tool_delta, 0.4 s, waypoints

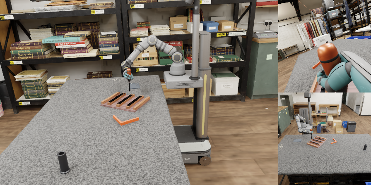R -91 563 1775, 65 39 -64, -67 -9 -74, 0, tips 12 28 101, 17 34 102, 4 36 101. Base. Camera 743, -2 36 93, 100 6 0

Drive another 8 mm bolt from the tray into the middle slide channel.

R501508513500500500500t503510498i497487492m500500500
